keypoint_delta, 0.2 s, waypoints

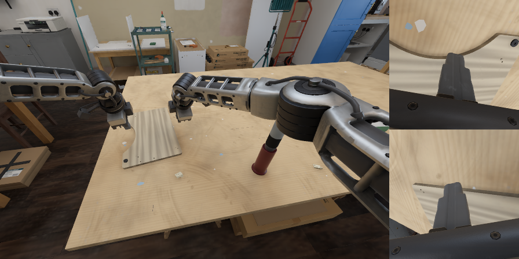R -66 372 500, -20 85 49, 27 53 -81, 0. L -260 376 439, -6 95 31, -29 -31 90, 0. Base. Head 4 42. Camera 429, 0 67 74, 100 0 0

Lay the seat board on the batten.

R499502500500501499500501499 L500502500 B500500500 E499500
